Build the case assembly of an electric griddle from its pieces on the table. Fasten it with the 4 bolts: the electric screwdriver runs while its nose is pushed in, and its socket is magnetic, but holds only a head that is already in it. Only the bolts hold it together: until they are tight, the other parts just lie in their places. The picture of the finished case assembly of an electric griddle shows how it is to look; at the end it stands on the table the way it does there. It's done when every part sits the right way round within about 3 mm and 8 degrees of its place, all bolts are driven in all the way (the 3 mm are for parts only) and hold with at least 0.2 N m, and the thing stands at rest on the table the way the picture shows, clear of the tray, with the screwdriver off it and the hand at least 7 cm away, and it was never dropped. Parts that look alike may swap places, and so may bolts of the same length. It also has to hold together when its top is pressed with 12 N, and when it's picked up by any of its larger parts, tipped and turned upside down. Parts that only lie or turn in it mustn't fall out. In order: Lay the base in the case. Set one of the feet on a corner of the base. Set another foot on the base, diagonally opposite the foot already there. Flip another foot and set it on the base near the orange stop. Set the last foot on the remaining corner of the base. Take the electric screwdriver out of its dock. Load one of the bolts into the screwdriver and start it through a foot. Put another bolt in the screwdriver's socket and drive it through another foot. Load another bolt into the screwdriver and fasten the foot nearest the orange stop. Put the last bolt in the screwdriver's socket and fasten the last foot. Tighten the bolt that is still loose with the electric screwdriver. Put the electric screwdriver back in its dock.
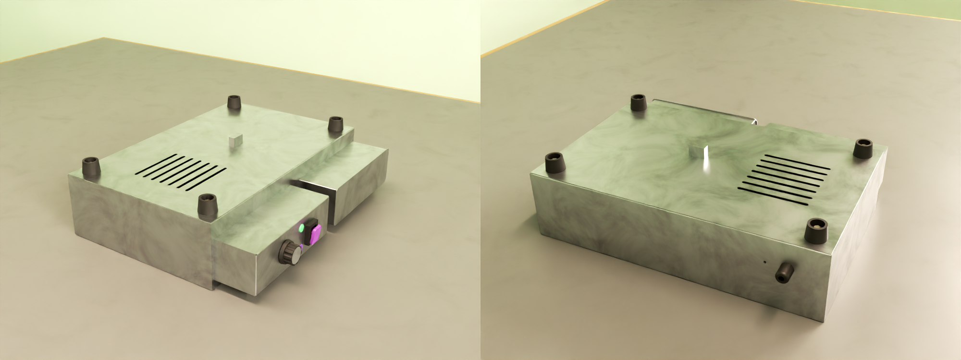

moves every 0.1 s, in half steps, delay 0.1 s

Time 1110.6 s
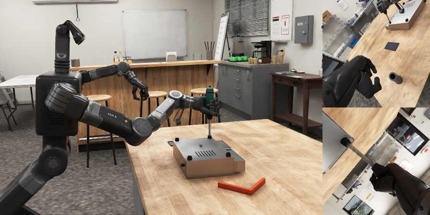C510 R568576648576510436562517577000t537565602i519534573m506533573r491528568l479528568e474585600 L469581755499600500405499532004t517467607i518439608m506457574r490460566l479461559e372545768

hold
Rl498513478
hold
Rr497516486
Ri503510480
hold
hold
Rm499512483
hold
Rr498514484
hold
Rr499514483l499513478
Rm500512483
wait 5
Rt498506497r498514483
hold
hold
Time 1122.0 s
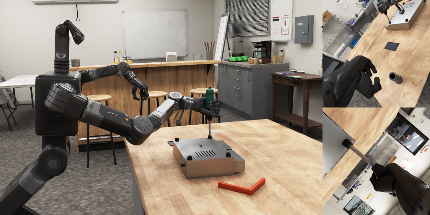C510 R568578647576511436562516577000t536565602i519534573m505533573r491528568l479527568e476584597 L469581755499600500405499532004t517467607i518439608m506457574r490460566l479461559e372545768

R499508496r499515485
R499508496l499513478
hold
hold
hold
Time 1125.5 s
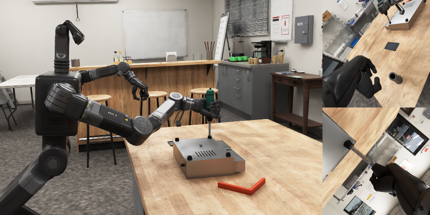C510 R568579647576512436562516577000t537565602i520534573m506533573r491528569l479528568e476584597 L469581755499600500405500532004t517467607i518439608m506457574r490460566l479461559e372545768

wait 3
Ri502510480
hold
hold
Rm499512483
hold
Ri503510480
hold
hold
Re450548554
Rm500512483
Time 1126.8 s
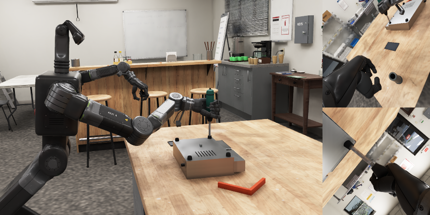C510 R568579647576512437561516577000t537565602i519534573m505533573r491528569l479528568e473587600 L469581755499600500405499532004t517467607i518439608m506457574r490460566l479461559e372545768

hold
hold
hold
R499510496
Rm501512484
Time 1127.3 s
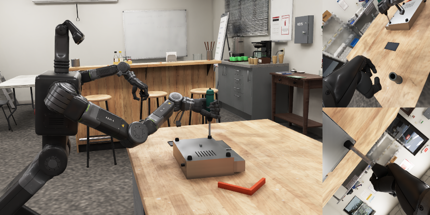C510 R568579647576512436562516577000t537565602i519534573m505533573r491528569l479528568e470590604 L469581755499600500405499532004t517467607i518439608m506457574r490460566l479461559e372545768

hold
R498508498e503498495
R498504498
R496500499e508494490
R496498499t498506497
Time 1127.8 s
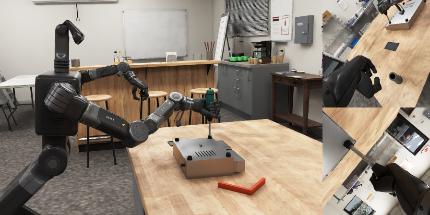C510 R568578647576512436562516577000t537565602i520534573m506533573r491528569l479528568e471589603 L469581755499600500405499532004t517467607i518439608m506457574r490460566l479461559e372545768

R496496499e510490492
R496496499m500512483
R495494497e510488492
R495490497l498513478
R498484498e513484493
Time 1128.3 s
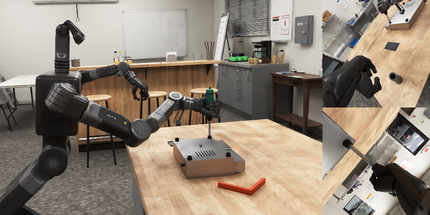C510 R567578648576511436562516577000t537565602i520534573m506533573r491528569l479528568e473587600 L469581756499600500405499532004t517467607i518439608m506457574r490460566l479461559e372545768

R498474498e517478492
R498462498e521468491
R498466498e517468494
R498476498m499512483
R500486498e510482498
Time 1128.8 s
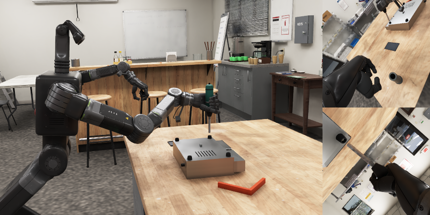C510 R567572648576510436562517577000t537565602i520534573m506533573r491528569l479528568e477581598 L469581755499600500405500532004t517467607i518439608m506457574r490460566l479461559e372545768

R500492498i502510480l499513478
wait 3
Rt497506496
hold
Rm500512483
hold
hold
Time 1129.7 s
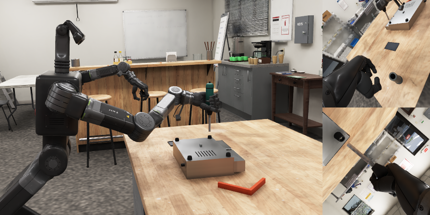C510 R567571648576510436562517577000t537565602i520534573m505533573r492528569l479528568e478580597 L469581756499600500405499532004t517467607i518439608m506457574r490460566l479461559e372545768

hold
Rt497505497
Rl498513478
hold
hold
hold
hold
hold
Rr498516486
hold
Rl499513478
hold
Rm501512483
hold
hold
hold
Rm500512483
hold
hold
Rt497504498
hold
hold
hold
Rm499512483
hold
hold
hold
Rr498515485l498513478
Rm500512483
hold
hold
Rl499513478
hold
hold
hold
hold
hold
Rt497505497
hold
hold
hold
hold
Rt497505498i502510481
hold
Rl498513478
hold
hold
hold
Rm501512483
hold
Rt497506496
Rm500512483
Rl499513478
hold
hold
hold
hold
Rr499516486
hold
hold
hold
hold
Rm499512483r498515486
hold
hold
hold
Ri503510480m500512483
Rl498513478
hold
Rr498515485
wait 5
R497490497
R497484497l499513478e508486498
R497478497
R497478497r497516486e511478496
R497478497
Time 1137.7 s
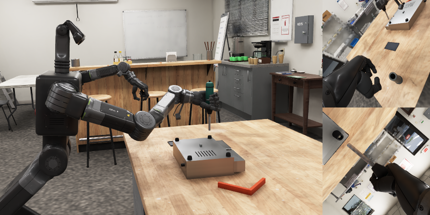C510 R567568648576510436562517577000t537565602i520534573m505533573r491528569l479528568e479578596 L469581755499600500405499532004t517467607i518439608m506457574r490460566l479461559e372545768

R499480496
R500486498
R498490498r498515485
hold
hold
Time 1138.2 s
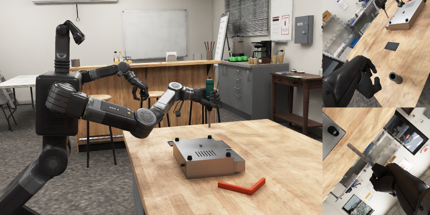C510 R567566648576510436562517577000t537565602i520534573m505533572r491529570l479528568e480576596 L469581756499600500405499532004t517467607i518439608m506457574r490460566l479461559e372545768

Rt498506497
hold
Rr499514484
B499502500
B496509500
Ri502510481r498514483l498513478 B492519499
Rm501512483 B487530499
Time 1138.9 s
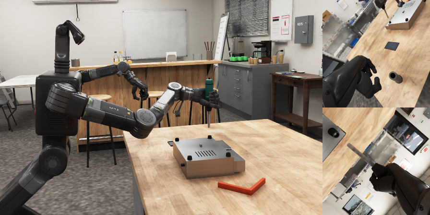C510 R566567650576511436562517577000t537565602i520534573m505533572r491529570l479528568e478576600 L468581758499600500405499532004t517467607i518439608m506457574r490460566l479461559e370545771

B483539499
Rm500512483 B480546499
B478552498
B476555498
B475557498
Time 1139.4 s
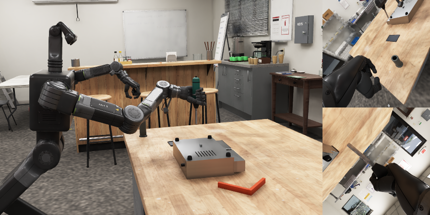C510 R548566675576510435563517576000t537565602i520534573m506533572r491528568l479527568e462576622 L451581784499600500405499533004t517467607i518439608m506457574r490460566l479461559e356545794

B476556498
Rl499513478 B477553498
B479547499
B482541499
B486532499
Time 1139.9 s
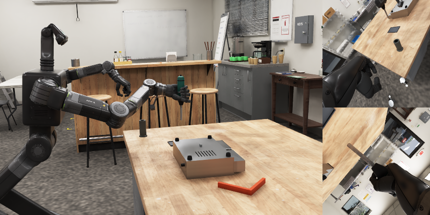C510 R533566698575510435563517576000t537565602i520534573m506533572r491528568l479528568e446576645 L436581807499600499406500533004t517467607i518439608m506457574r490460566l479461559e341545819

B491522499
B495511500
Rr499515485
Rt497505496
hold
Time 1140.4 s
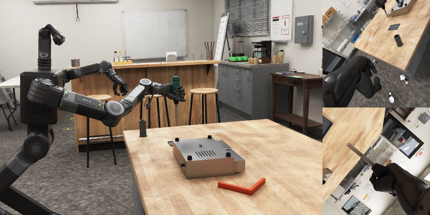C510 R531567700575511435563517576000t537566601i520534573m506533572r492528568l479528568e443576650 L434581809499600500406499533004t517467607i518439608m506457574r490460566l479461559e337545824

hold
hold
Rt497505498
hold
hold
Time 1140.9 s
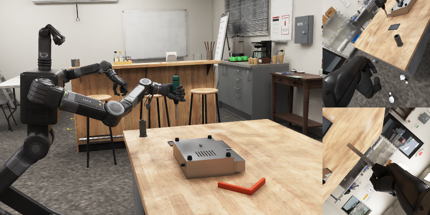C510 R530566701575510435563517576000t537565601i520534573m506533572r492528568l479528568e443576651 L434581810499600500406499533004t517467607i518439608m506457574r490460566l479461559e337545824

Rr498515486
hold
Ri502510480l498513478
hold
hold
hold
hold
hold
hold
Rm499512483
Rt497505498
hold
Rm500512483
Rr498515485
hold
Rt497505496
hold
hold
Rt497505497l499513478
hold
Rt497505498
Rr498515486
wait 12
Rm501512483
R496496499
R488496503502496502500t497506496
R477496509502492502500m500512483
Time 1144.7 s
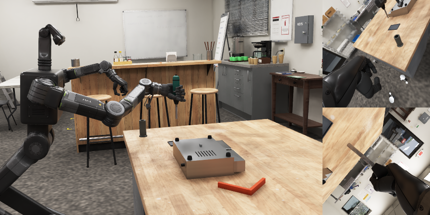C510 R530566701576511436562517576000t536565602i519534573m506533572r491528569l479528568e442577651 L434581810499600500406499533004t517467607i518439608m506457574r490460566l479461559e337545824

R463498516502486500500
R448498525502478500500i503510481
R432500537500472500500
R423498541502468500500t498505497
R414500547502464502500
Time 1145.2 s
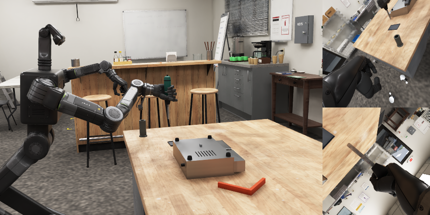C510 R517567710587510452546516587000t537565601i520534573m506533572r491528569l479528568e440584645 L434581810499600500406499533004t517467607i518439608m506457574r490460566l479461559e337545824

R412502545502462502500
R410500550502462500500
R410500548502462500500
R410500548502462500500e494512483
R412500547502462502500l498513478
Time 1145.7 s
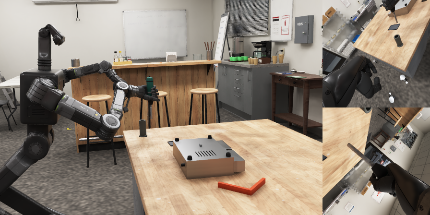C510 R495568723598509484515515598000t537565601i520534573m506533572r491528569l479528568e437590639 L434581810499600500406499533004t517467607i518439608m506457574r490460566l479461559e337545824

R416500547500462502500m499512483
R419500544500464502500
R428500538500468500500t497505498
R445498528502476500500
R463498518502484502500m500512483
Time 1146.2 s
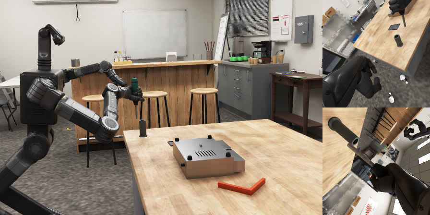C510 R476569735599508514485515598000t537565602i520534573m505533572r491528569l479528568e436592637 L434581810499600500406499533004t517467607i518439608m506457574r490460566l479461559e337545824

R477498509500490502500
R490498502
Ri502510480
hold
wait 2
Rt497506496
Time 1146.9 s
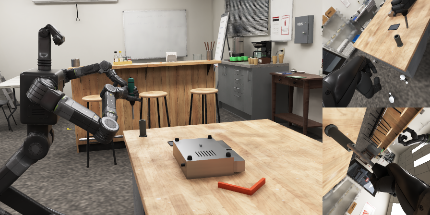C510 R474569736598508517482515597000t537565602i519534573m505533572r491528569l479528568e436592636 L434581810499600500406499533004t517467607i518439608m506457574r490460566l479461559e337545824

hold
R498496498498500502500l499513477
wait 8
R500496498
R505496505
R514496516
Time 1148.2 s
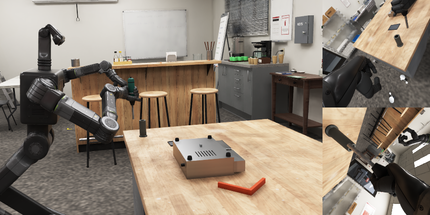C510 R475569737598509516482515597000t537565601i519534573m505533572r491528569l479528568e436591637 L434581810499600500406499533004t517467607i518439608m506457574r490460566l479461559e337545824

R526496527
R537496539500500502500
R541496547501500504500
R539498547
R530496535l498513478
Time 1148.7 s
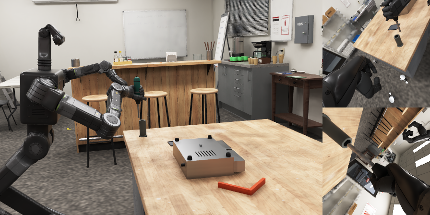C510 R484569747598510516483515597000t537565601i519534573m505533572r491528569l479528568e438588646 L434581810499600500406499533004t517467607i518439608m506457574r490460566l479461559e337545824

R519496521
R506496509
R500496502
Rm501512483
hold
Rl499513478
Rm500512483
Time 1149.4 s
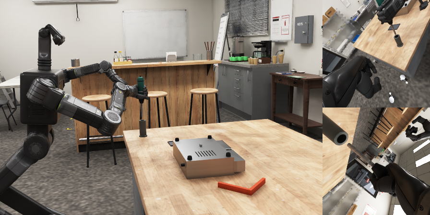C510 R487570750598510516482515597000t537565602i520534573m505533572r491528569l479528568e438587648 L434581810499600500406499533004t517467607i518439608m506457574r490460566l479461559e337545824

Ri502510481
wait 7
Rm499512483
hold
Rr499515485
hold
hold
Rm500512483
hold
hold
Rr498515486
hold
hold
hold
hold
hold
hold
Rl498513478
hold
hold
hold
hold
hold
Rr498515486
hold
Rl499513478
hold
hold
hold
hold
Ri503510480
hold
Rt497506497
hold
hold
R497498497
R497506497
R497520497
R497538497
R497550497m501512483
R498556498
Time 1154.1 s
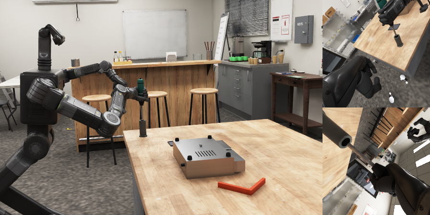C510 R486577750598510516482515597000t537565602i520534573m506533572r491528569l479528568e436591647 L434581810499600500406499533004t517467607i518439608m506457574r490460566l479461559e337545824

R498556498
R500556498m500512483
R500550498
R500536498l498513478
R498522498
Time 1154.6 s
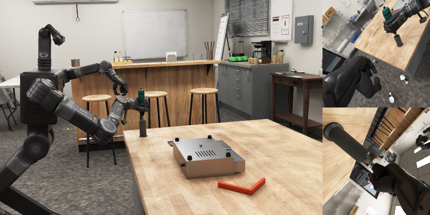C510 R487590750598510516483515597000t537565602i520534573m506533572r491528569l479528568e431598646 L434581810499600500406499533004t517467607i518439608m506457574r490460566l479461559e337545824

hold
Ri502510480
hold
hold
Rm499512483
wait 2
R498500498
R498504498t497505497l499513478
